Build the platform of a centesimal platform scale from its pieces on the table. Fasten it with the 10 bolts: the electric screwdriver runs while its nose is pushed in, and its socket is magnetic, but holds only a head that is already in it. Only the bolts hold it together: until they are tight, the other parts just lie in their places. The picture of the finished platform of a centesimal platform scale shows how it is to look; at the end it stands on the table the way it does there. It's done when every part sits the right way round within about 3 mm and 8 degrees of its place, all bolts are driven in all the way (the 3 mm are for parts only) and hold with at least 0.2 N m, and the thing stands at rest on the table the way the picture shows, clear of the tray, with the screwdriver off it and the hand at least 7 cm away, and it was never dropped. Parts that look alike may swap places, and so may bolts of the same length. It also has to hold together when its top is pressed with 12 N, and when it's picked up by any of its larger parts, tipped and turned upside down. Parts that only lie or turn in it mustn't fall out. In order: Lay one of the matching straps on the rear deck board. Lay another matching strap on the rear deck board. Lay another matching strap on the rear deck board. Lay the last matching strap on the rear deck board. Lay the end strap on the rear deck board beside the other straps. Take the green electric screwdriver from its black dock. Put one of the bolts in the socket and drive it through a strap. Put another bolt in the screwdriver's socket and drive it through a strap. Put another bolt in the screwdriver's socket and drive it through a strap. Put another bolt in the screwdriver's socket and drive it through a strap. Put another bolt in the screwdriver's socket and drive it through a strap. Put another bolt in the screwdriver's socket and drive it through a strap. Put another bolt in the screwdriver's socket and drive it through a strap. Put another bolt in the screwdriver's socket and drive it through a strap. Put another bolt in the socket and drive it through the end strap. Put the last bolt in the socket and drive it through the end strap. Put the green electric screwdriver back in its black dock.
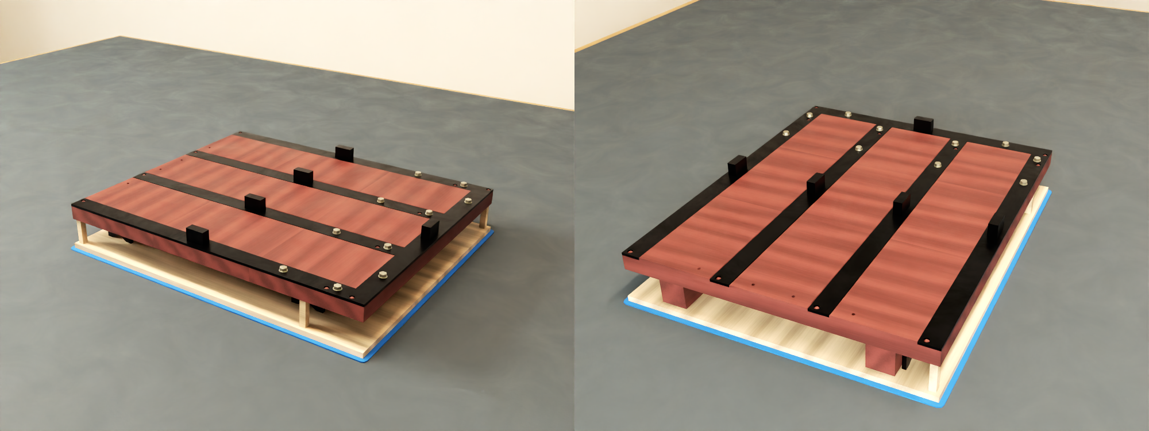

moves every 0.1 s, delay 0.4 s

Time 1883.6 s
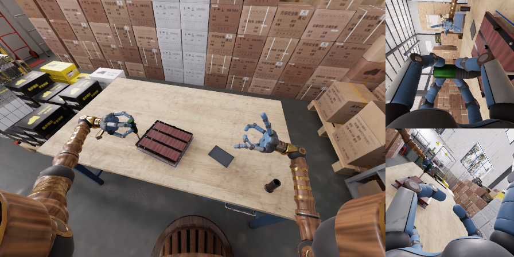C551 R567645363408481533534500594029t500476663i646500657m500524663r354500657e608668239 L407658387600499493495568427039t500530676i530502677m499472676r473497676e369635295 E500550

Lt497480489
L501504498t497480489
Lt497480489
Lt497480489m518531479
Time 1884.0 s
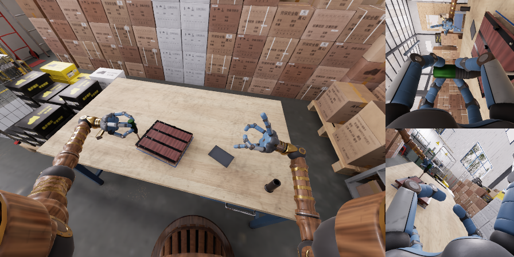C551 R567645363408481533534500594029t500476663i646500657m500524663r354500657e609668239 L408658387600500493495568427039t500530676i530502677m499472676r473497676e370635295 E500550

Lt497480489
Lt497480489
Lt497480489
Lt497480489
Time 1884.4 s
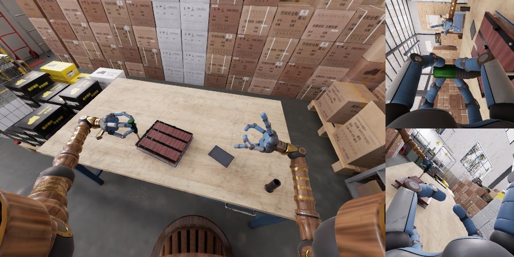C551 R567645363408481533534500594029t500476663i646500657m500524663r354500657e609668239 L408659387600500493495568427038t500530676i530502677m499472676r473497676e370635295 E500550

Lt497480489
L501503499t497480489
Lt497480489
Lt497480489
